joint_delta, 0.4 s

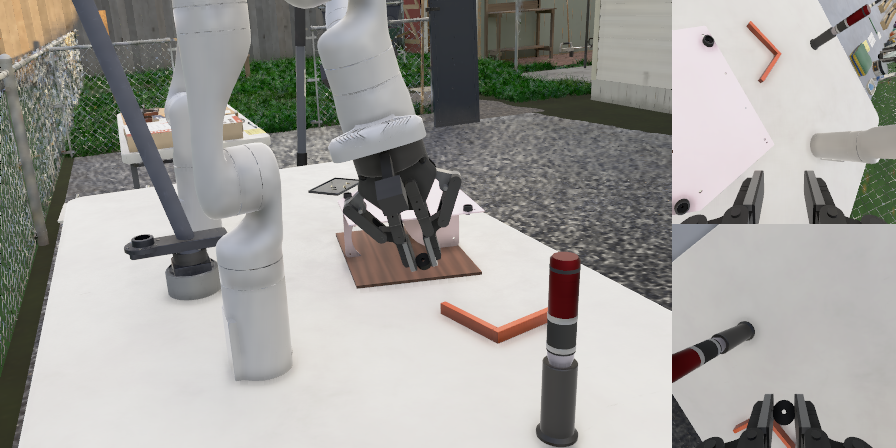R joints -77 -2 0 123 -19 57 -28, 206 -578 247, 27 0 -96, -88 41 -25, 16. L joints -6 17 -42 107 -37 51 27, 330 -38 307, -16 -65 -74, -58 -55 60, 32. Camera -79 -1207 510, 28 91 -32, 95 -31 -6

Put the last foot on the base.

R519463497458452696386484 L501509508476433524398500
